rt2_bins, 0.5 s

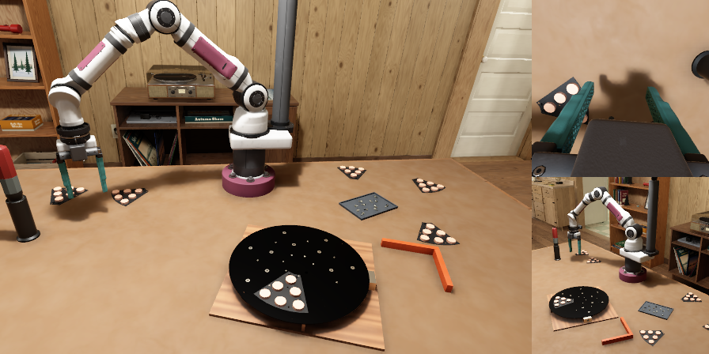R 144 -432 80, 1 1 -100, 34 -94 0, 66. Camera 951 -117 520, -88 16 -46, 16 99 4

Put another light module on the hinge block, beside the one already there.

0 62 64 120 128 128 57 44
